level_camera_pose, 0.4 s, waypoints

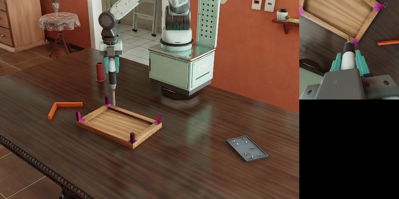R -167 599 1462, 0 100 0, -100 0 -7, 33. Camera 815, 0 46 89, 100 0 0
R458650616500600500400500493033

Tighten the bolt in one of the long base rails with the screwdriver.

R458650618500600500400500493000
